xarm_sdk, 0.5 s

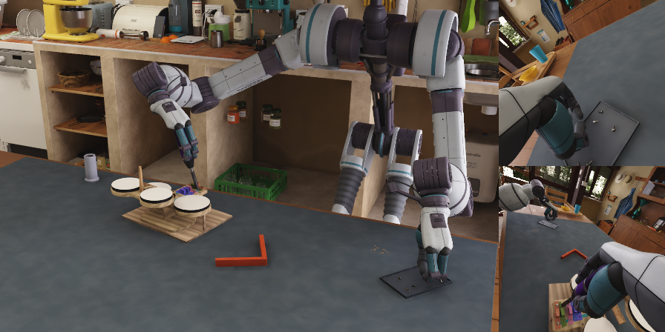R 640 -401 951, -9 23 -97, 66 75 11, 24, tips 21 35 153, 33 78 154, 9 82 153. L 753 330 789, 4 -2 -100, -88 -47 -3, 0, tips 24 -45 133, 27 -72 135, 8 -54 93. Base. Camera 2017 472 1547, -84 -41 -37, -44 90 0
right.set_servo_cartesian([640.1, -401.0, 950.7, 173.3, -12.5, 140.1])
right.set_gripper_position(174)
right.move_thumb(20.7, 34.9, 152.9)
right.move_index(32.8, 77.6, 153.8)
right.move_middle(8.5, 81.7, 153.5)
left.set_servo_cartesian([752.7, 329.8, 788.8, -178.4, -2.0, -61.7])
left.set_gripper_position(0)
left.move_thumb(24.1, -44.9, 133.5)
left.move_index(27.0, -71.6, 135.2)
left.move_middle(8.4, -54.3, 92.7)
base.move(0.0, 0.0, 0.0)

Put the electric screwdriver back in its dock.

right.set_servo_cartesian([638.7, -400.0, 950.8, 176.2, -13.3, 124.4])
right.set_gripper_position(69)
right.move_thumb(22.5, 61.0, 144.9)
right.move_index(32.0, 68.4, 150.9)
right.move_middle(8.2, 67.7, 147.7)
left.set_servo_cartesian([752.7, 330.0, 788.6, -178.4, -2.0, -61.7])
left.move_thumb(24.2, -45.3, 133.1)
left.move_index(27.0, -71.0, 135.5)
left.move_middle(8.9, -54.9, 92.9)
base.move(-0.2, 0.0, 0.0)
